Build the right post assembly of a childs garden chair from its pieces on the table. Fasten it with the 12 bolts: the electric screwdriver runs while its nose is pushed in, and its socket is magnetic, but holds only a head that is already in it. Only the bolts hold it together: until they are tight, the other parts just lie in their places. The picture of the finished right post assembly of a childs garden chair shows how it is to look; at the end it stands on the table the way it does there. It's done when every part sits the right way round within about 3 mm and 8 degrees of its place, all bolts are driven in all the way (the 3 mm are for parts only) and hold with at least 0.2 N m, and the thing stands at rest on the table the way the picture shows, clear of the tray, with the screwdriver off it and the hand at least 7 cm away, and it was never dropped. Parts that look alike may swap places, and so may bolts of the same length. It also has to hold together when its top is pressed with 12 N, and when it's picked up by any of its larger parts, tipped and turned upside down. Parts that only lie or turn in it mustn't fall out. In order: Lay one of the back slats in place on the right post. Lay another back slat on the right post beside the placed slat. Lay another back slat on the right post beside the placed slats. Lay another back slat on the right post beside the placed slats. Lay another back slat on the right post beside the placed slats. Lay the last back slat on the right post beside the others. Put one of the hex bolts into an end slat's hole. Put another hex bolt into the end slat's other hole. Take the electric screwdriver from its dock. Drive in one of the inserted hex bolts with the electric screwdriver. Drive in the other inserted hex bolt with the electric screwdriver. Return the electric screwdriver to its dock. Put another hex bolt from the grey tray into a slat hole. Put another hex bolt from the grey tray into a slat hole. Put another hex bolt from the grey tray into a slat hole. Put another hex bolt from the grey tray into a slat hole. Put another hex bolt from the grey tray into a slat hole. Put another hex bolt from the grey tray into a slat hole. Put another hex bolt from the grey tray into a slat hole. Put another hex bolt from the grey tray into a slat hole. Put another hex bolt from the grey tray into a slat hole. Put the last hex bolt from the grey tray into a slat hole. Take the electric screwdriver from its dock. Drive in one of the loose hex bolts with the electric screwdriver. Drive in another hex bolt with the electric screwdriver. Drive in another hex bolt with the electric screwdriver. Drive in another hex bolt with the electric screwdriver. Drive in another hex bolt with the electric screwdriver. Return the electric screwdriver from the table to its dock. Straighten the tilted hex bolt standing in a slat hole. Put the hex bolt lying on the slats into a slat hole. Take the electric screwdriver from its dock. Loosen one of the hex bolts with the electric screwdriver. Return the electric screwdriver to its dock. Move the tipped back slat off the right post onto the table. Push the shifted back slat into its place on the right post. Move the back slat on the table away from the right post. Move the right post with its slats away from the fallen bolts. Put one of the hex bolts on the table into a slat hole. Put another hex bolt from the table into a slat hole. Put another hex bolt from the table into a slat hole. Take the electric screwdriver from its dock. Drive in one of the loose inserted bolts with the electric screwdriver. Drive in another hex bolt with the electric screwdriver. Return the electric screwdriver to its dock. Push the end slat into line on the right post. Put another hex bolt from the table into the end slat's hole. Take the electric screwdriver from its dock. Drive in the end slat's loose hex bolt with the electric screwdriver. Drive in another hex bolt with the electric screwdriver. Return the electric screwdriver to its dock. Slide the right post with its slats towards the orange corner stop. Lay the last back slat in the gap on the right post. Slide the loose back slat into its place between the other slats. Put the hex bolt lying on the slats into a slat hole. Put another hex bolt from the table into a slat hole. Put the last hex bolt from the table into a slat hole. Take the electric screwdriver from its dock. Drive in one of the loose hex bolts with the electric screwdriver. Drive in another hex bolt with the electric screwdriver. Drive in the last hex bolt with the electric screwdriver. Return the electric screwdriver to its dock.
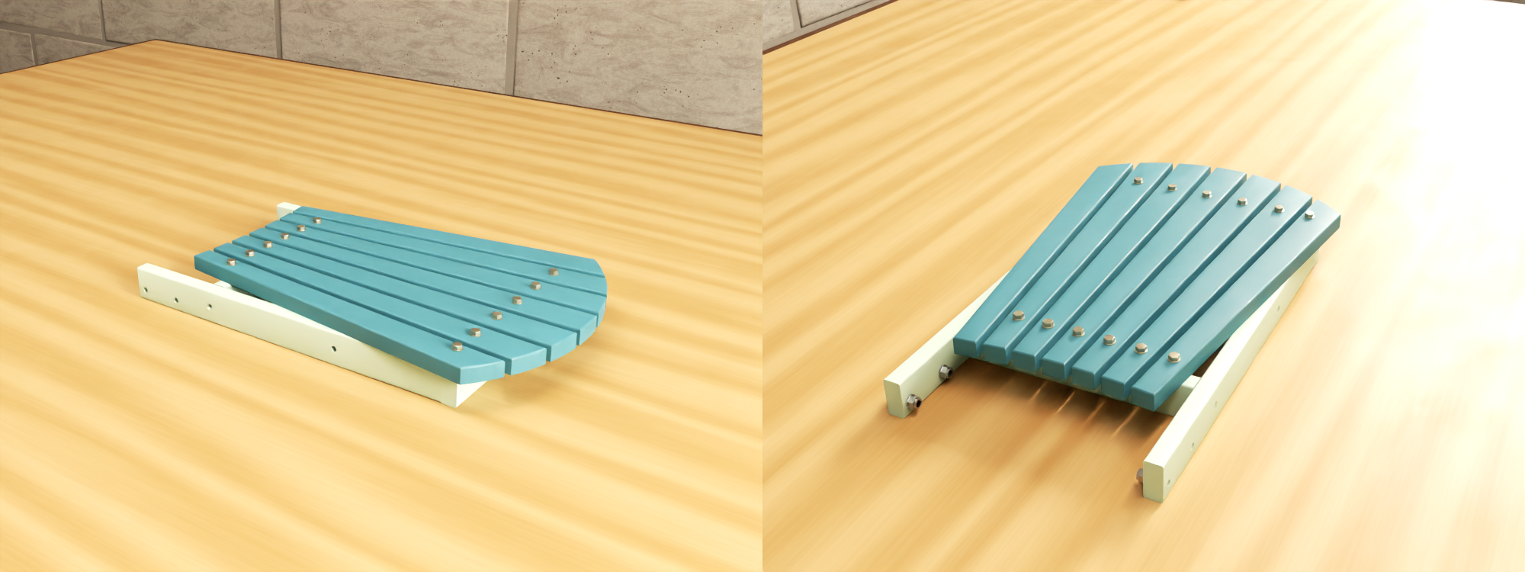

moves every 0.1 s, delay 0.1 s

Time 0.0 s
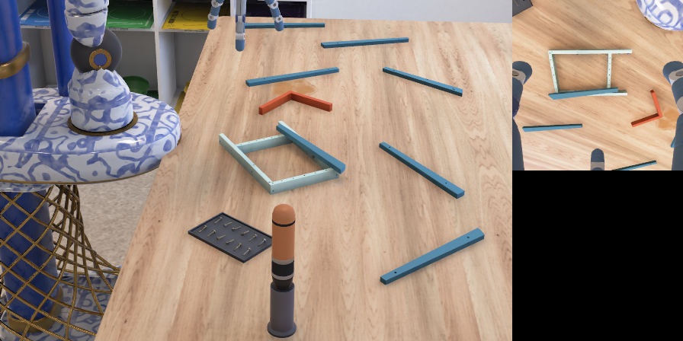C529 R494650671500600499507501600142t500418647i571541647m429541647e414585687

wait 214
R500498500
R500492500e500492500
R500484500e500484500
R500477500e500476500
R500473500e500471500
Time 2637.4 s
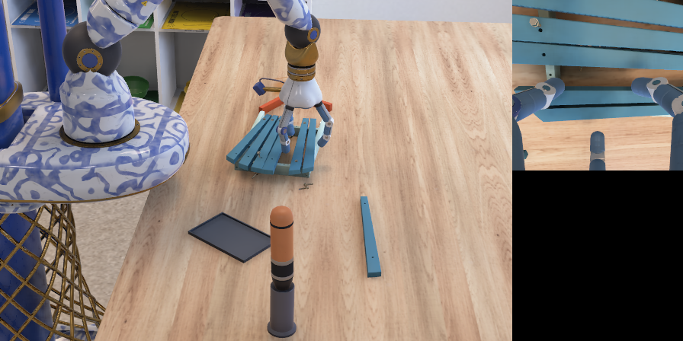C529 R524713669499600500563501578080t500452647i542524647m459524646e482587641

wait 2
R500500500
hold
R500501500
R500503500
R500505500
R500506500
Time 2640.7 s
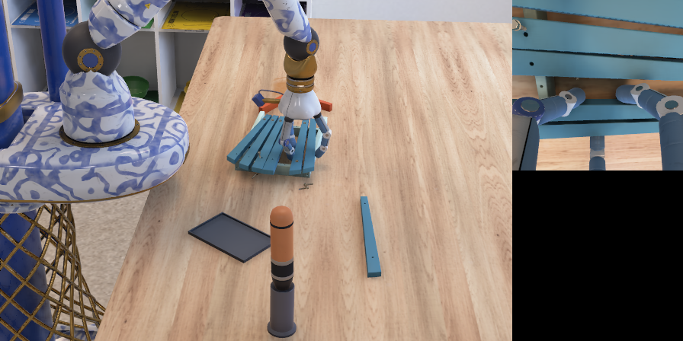C529 R524719669500600500563501578048t500476646i527515646m464520647e485590643

Rt500515494i480489492m523487493
Ri484496494m523486492
R500499500i488502496
Ri489503497m522484492
Ri489504497
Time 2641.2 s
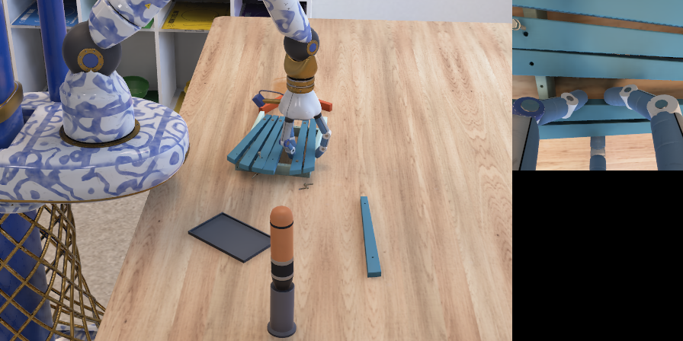C529 R524719669500600500563500578038t500479645i519506644m466520647e485590643

Rt500511495i488504497m521483492
Rm521482492
Ri488505497
Ri487505497m521481492
Ri486497494m524487492
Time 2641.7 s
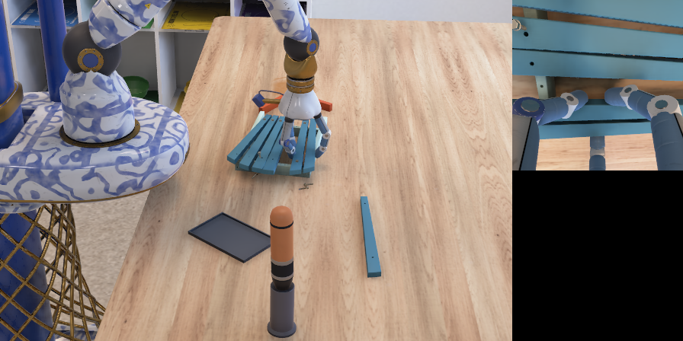C529 R524719669500600500563500578038t500479645i519506644m465520647e485590643

hold
hold
hold
hold
hold
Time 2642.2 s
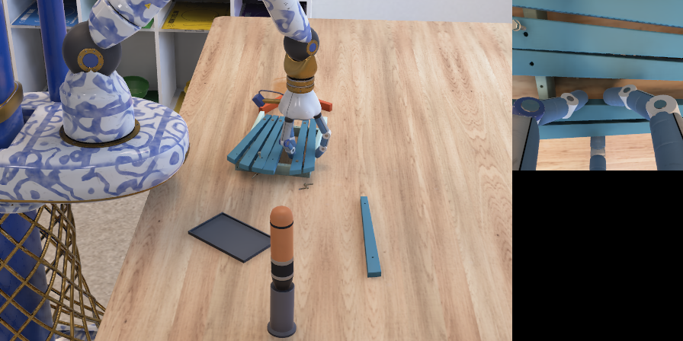C529 R524719669500600500563500578037t500479645i519505644m465520647e485590643

hold
Rm523486492
hold
hold
hold
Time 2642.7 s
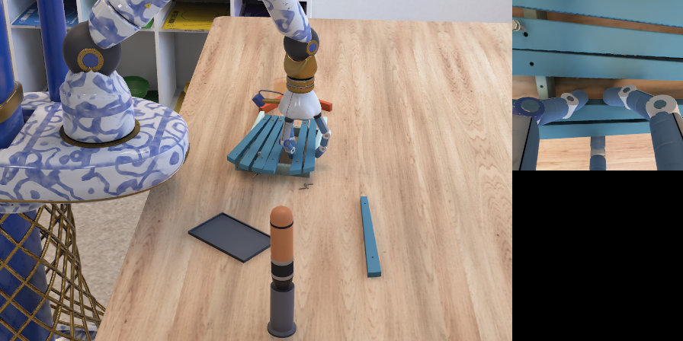C529 R524719669500600500563500578037t500479645i518505644m465520647e485590643

Ri487499495
hold
hold
Rm523485492
hold
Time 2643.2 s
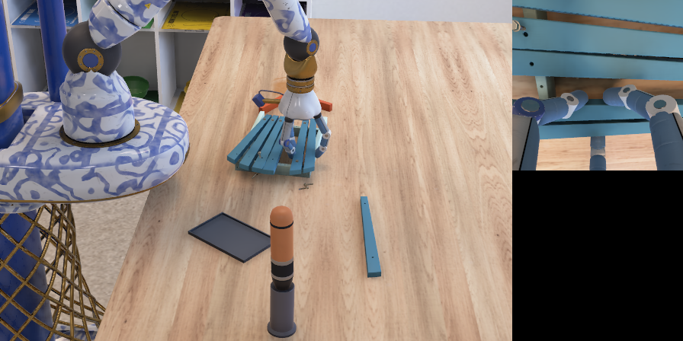C529 R524719669500600500563500578037t500479645i518505644m465520647e485590643

hold
hold
hold
Ri487500495
hold
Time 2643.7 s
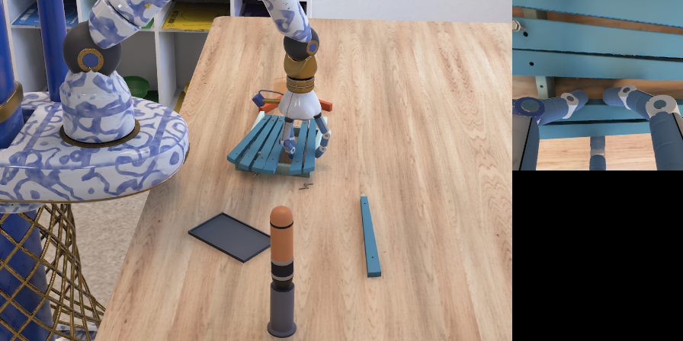C529 R524719669500600500563500578037t500479645i518505644m465520647e485590643

hold
hold
hold
hold
hold
